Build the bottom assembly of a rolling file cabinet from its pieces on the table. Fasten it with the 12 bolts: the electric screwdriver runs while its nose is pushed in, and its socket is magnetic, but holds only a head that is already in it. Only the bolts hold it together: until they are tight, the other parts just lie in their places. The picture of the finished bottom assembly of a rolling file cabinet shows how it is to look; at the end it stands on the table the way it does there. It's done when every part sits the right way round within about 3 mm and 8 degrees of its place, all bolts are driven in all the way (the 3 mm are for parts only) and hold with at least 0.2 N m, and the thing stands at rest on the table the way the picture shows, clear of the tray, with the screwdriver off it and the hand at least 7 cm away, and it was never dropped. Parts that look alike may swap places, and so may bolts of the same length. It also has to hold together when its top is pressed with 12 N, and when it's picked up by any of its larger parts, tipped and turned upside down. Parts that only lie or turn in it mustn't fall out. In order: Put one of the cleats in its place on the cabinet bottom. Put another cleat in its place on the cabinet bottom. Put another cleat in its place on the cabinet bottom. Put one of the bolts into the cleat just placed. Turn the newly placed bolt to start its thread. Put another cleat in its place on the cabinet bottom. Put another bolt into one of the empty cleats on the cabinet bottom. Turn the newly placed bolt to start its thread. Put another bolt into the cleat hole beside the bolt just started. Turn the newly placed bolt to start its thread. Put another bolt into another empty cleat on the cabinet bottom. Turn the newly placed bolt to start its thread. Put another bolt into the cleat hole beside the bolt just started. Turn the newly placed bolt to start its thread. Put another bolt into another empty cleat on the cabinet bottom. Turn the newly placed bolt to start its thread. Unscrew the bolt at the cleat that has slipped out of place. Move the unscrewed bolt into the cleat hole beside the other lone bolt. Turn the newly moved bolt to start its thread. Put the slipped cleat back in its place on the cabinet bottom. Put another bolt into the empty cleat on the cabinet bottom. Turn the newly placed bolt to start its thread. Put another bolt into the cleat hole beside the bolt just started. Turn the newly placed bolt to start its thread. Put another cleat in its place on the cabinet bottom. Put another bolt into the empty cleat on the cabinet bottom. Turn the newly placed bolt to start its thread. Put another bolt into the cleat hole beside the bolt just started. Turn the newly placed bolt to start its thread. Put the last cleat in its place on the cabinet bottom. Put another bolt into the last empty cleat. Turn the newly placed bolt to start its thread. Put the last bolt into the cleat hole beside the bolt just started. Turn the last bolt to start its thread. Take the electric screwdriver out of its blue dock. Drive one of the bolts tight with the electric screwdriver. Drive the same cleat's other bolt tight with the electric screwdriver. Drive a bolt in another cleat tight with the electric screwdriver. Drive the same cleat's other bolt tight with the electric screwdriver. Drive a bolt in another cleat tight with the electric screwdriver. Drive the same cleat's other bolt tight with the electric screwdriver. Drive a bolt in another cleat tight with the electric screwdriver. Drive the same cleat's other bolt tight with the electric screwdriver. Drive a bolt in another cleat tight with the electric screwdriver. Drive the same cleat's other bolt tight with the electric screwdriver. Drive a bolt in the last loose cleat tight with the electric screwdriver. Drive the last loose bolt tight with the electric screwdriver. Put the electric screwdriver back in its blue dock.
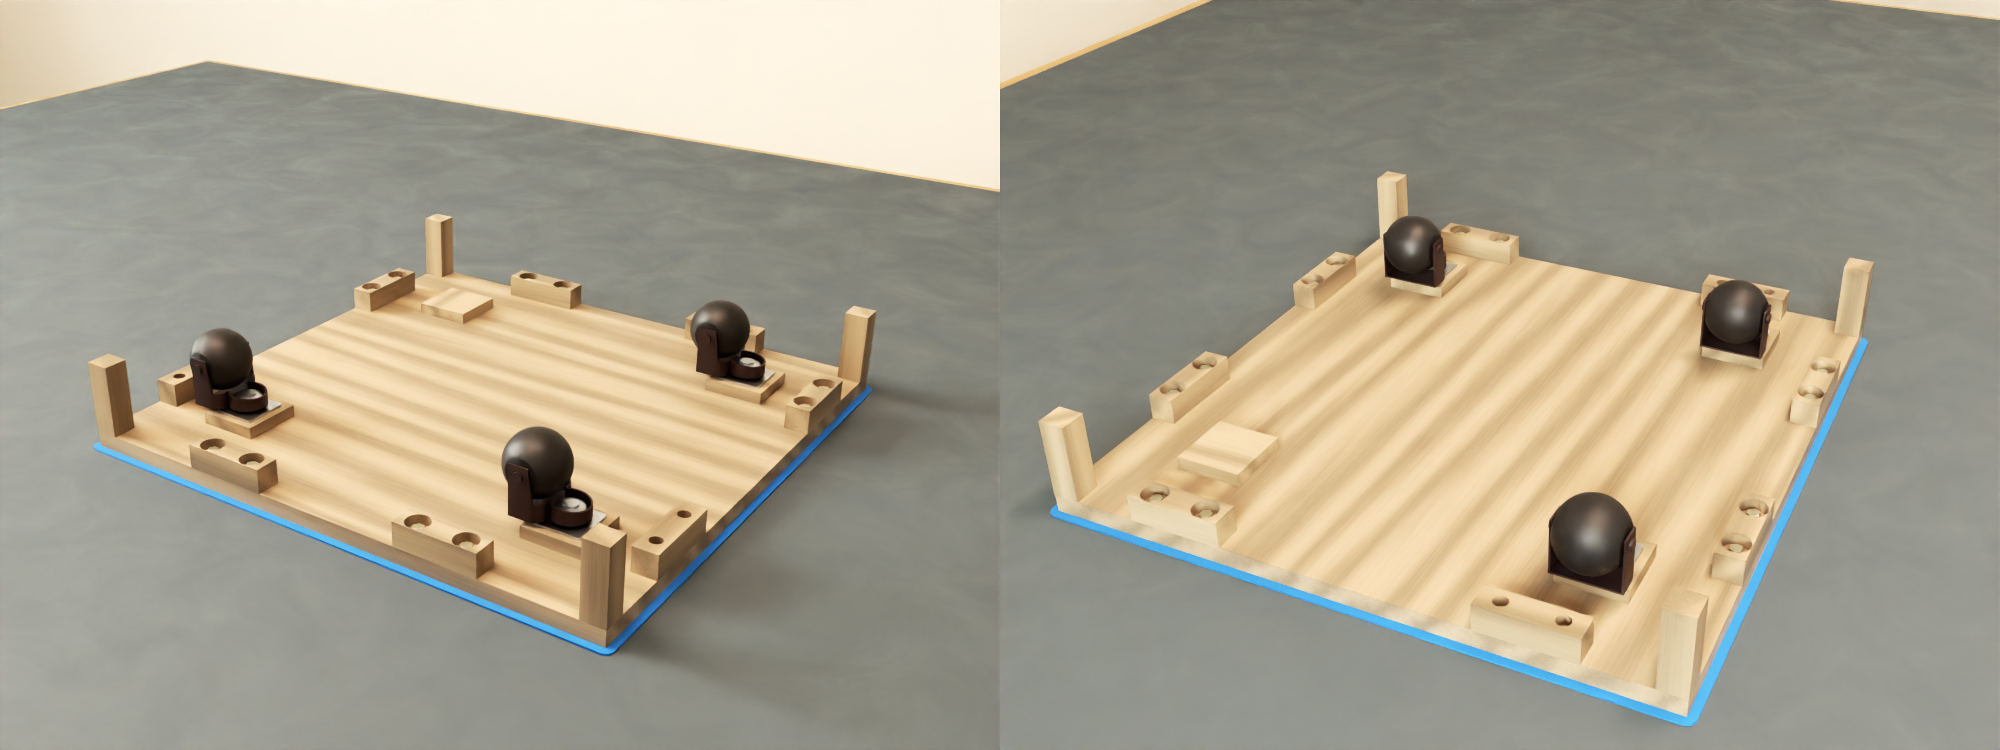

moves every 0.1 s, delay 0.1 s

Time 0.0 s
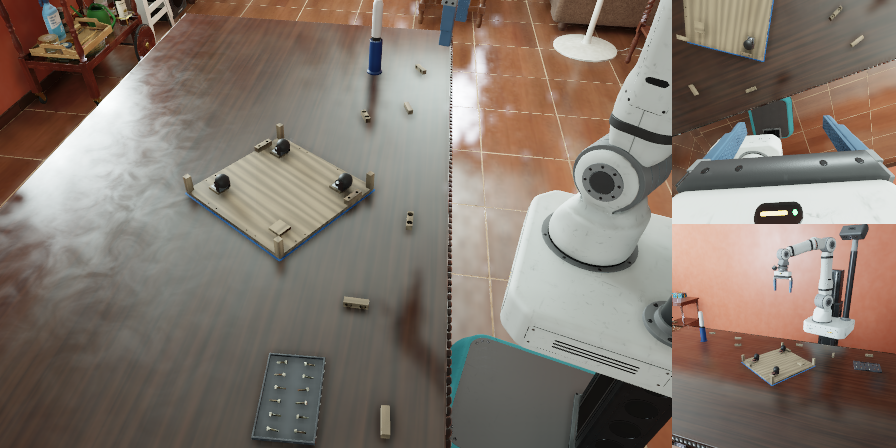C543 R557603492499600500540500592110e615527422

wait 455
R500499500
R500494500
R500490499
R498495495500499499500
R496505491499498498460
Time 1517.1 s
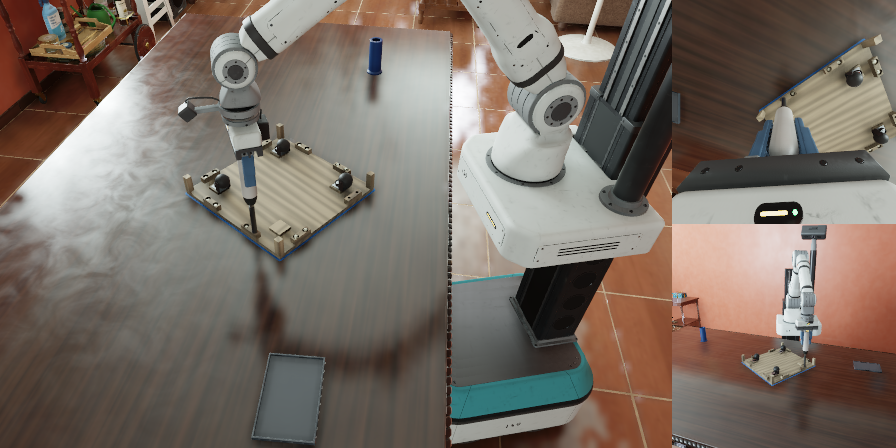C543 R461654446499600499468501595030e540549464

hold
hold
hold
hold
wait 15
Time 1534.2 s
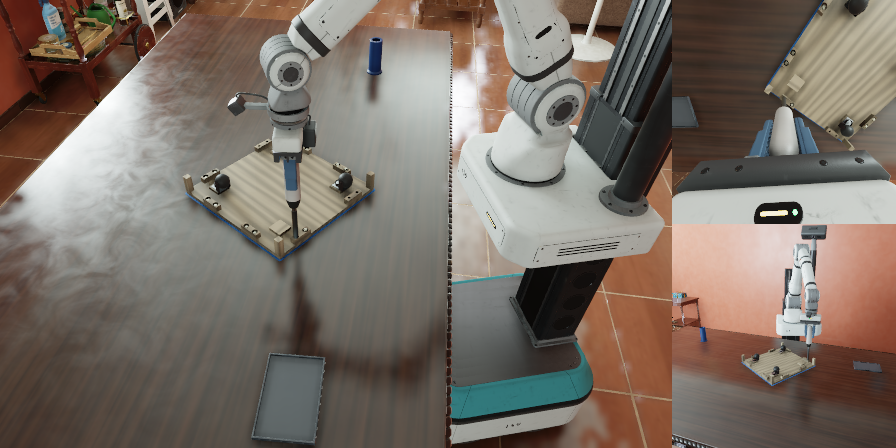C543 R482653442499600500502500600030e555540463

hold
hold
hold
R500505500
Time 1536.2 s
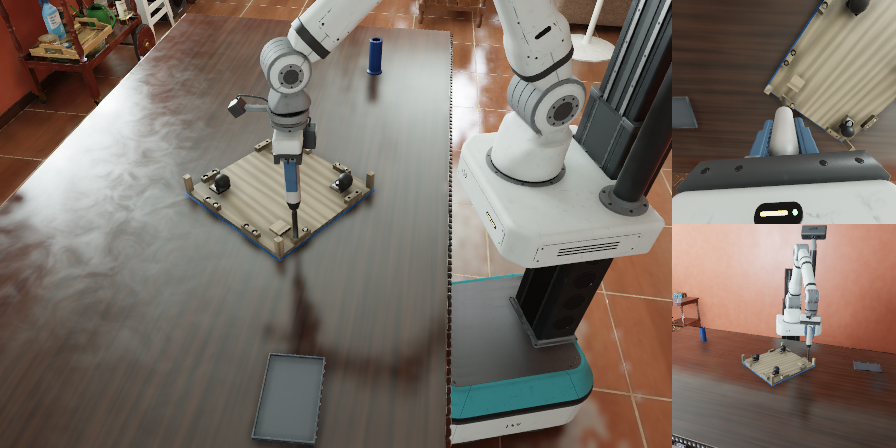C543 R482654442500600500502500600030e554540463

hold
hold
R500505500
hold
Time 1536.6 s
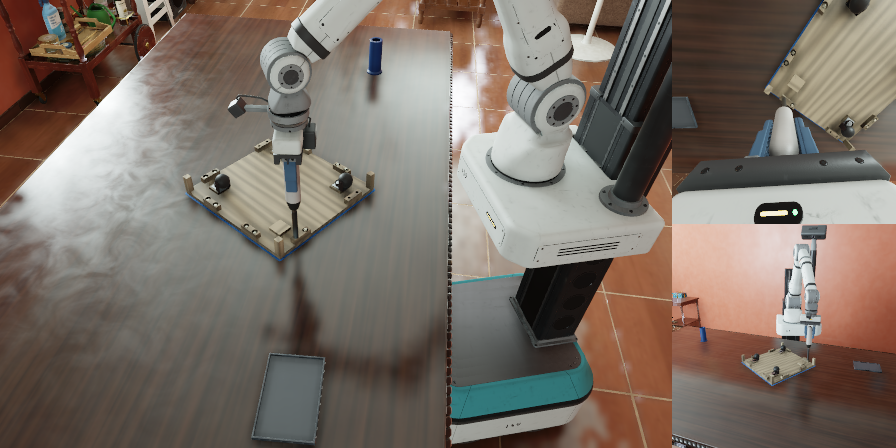C543 R482654442499600500502500600030e554540463

hold
hold
hold
hold
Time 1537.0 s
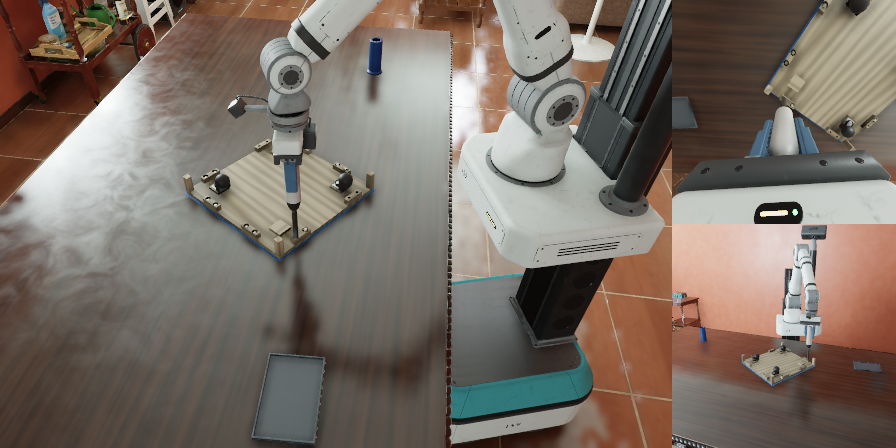C543 R482654442499600500502500600030e554540463

hold
hold
R500505500
hold
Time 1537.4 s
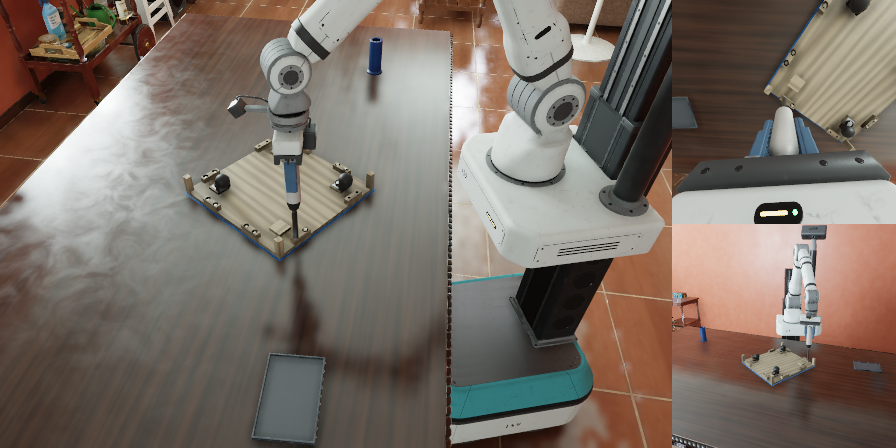C543 R482654442499600500501500600030e554540463

hold
hold
R500504500
hold
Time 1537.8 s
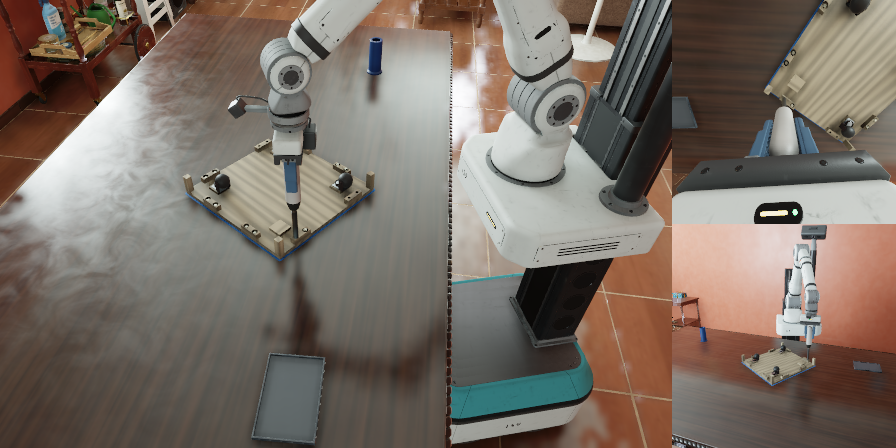C543 R482654442499600500502500600030e554540463

hold
hold
hold
hold
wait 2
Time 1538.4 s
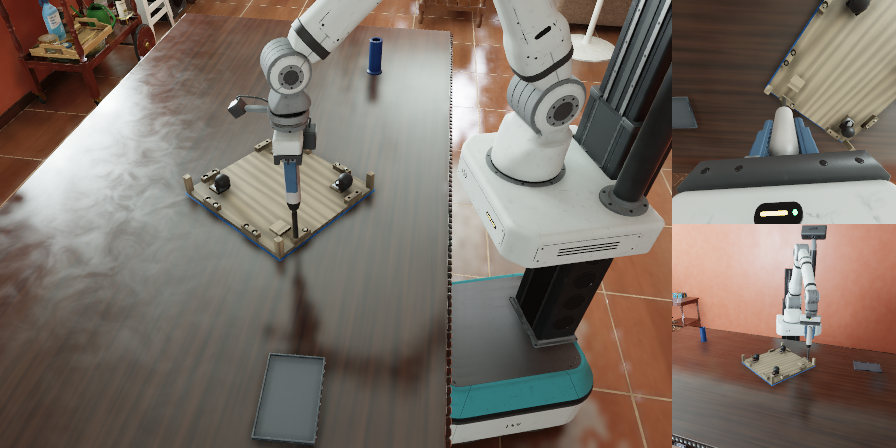C543 R482654442499600500502500600030e554540463

R500500500
R500495500
R502491501
R504488503
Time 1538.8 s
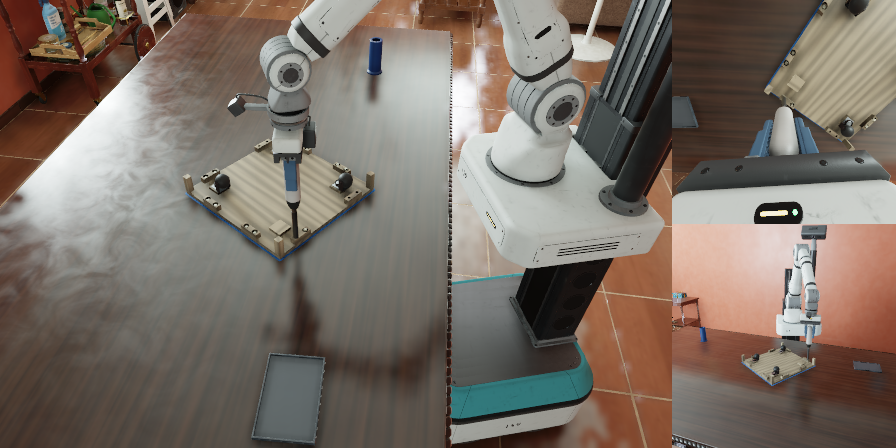C543 R482653442500600500502500600030e555540463

R508489507
R511495511
R510499511
R507500508
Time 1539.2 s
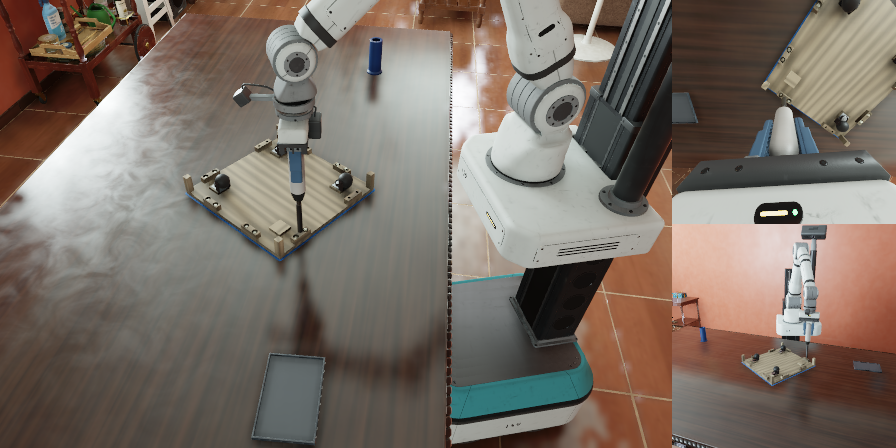C543 R486650445499600500502500600030e559537466

R504500504
hold
hold
R500499500
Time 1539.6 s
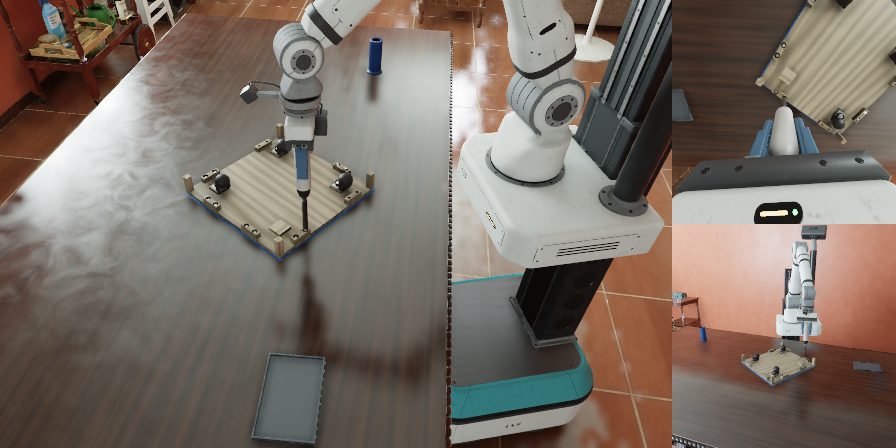C543 R487650447499600500502500600030e560537466

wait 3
R500501500
R500503500
R499505500
R499504500
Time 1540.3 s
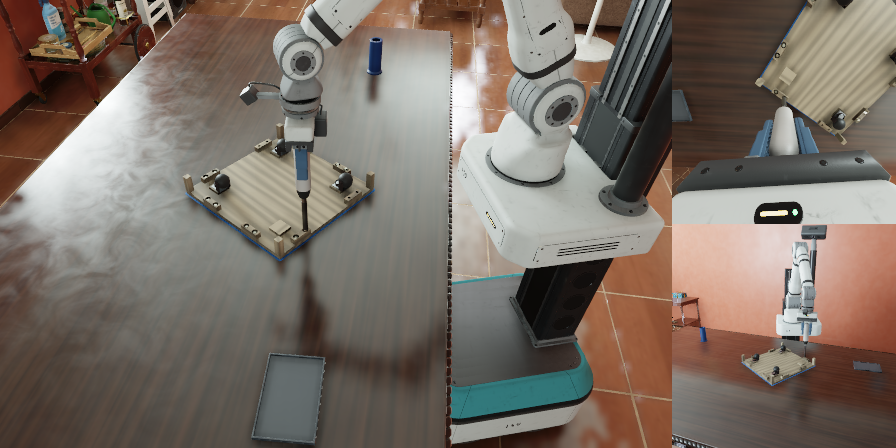C543 R487651447499600500502500600030e559537466

R500504500
hold
R500503500
R500503500
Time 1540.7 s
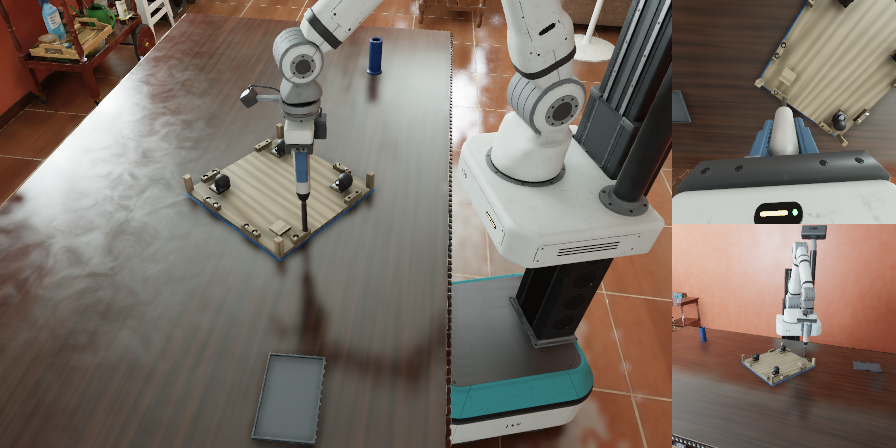C543 R487652447499600500502500600030e559537466

R500504500
hold
hold
R500503500
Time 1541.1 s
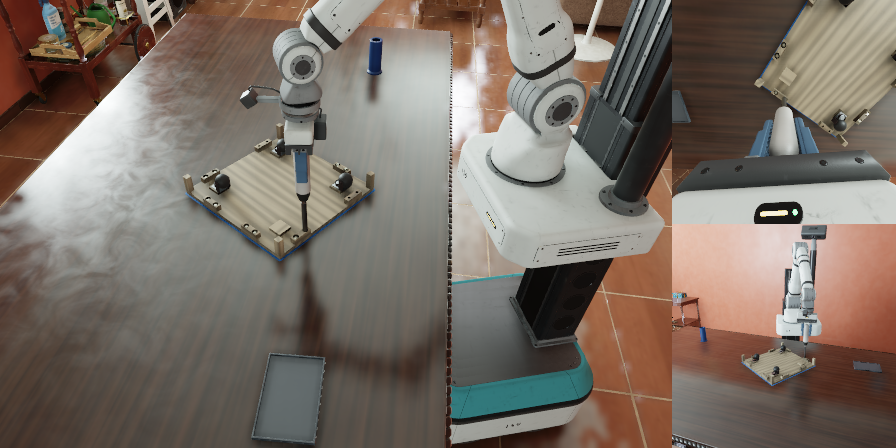C543 R487652447499600500502500600030e558537466

R500504500
hold
hold
hold
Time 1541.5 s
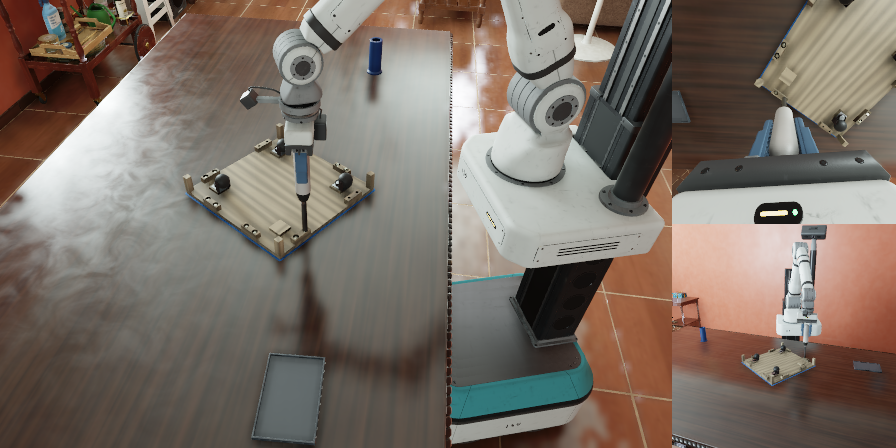C543 R487653447499600500502500600030e558538466

R500504500
hold
hold
hold
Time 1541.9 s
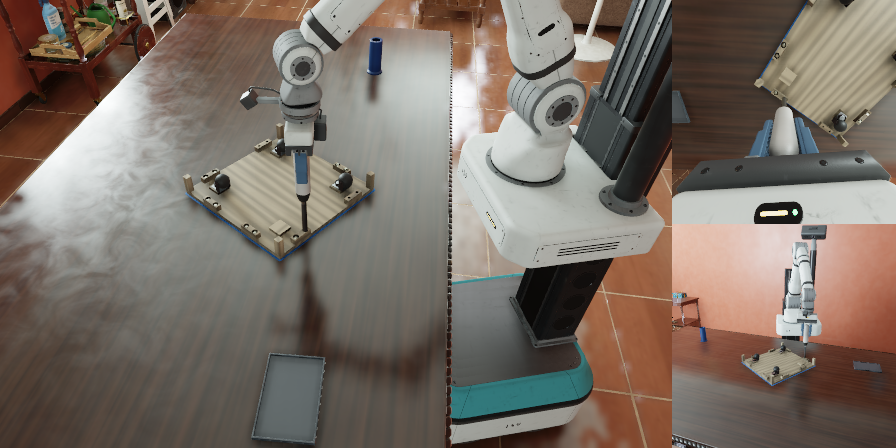C543 R487653447499600500502500600030e558538466

R500504500
hold
R500504500
hold
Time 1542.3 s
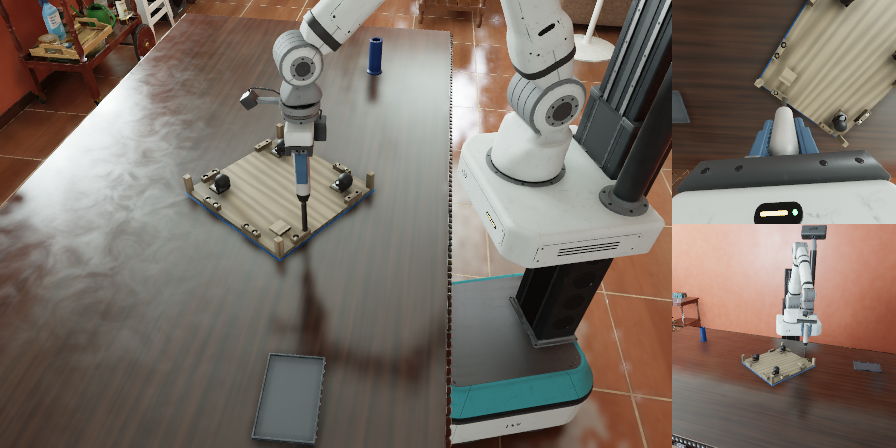C543 R487653447499600500502500600030e558538466

hold
hold
R500504500
hold
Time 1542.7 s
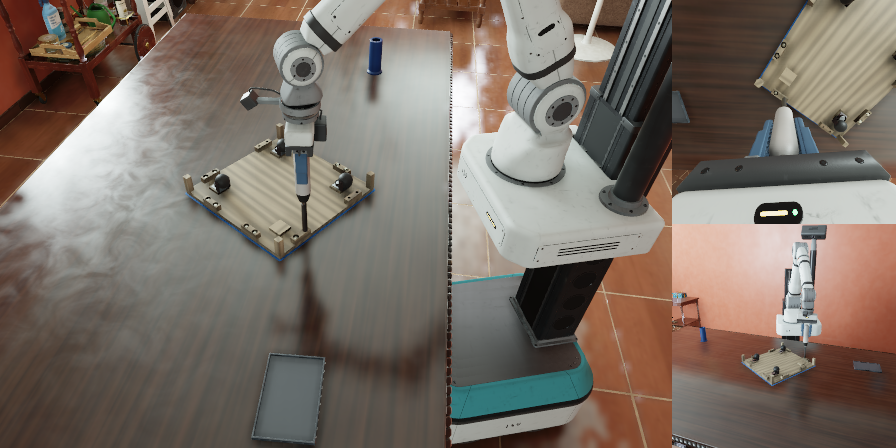C543 R487653447499600500502500600030e558538466

hold
R500504500
hold
R500504500
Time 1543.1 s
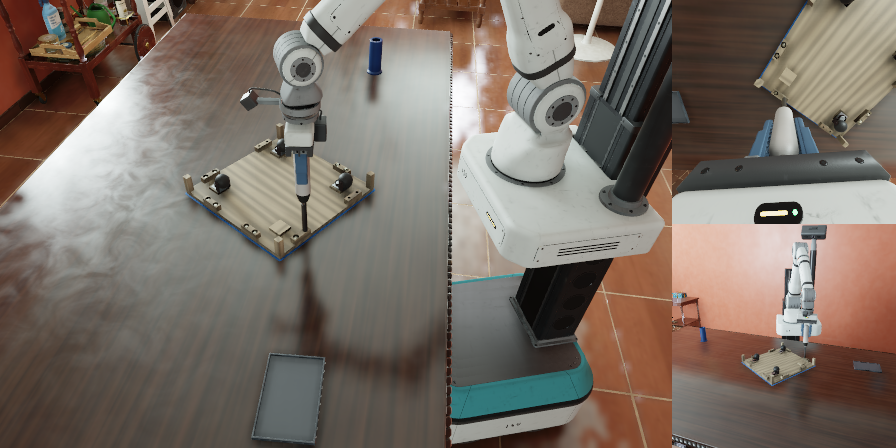C543 R487653447499600500502500600030e558538466

R500504500
hold
hold
hold
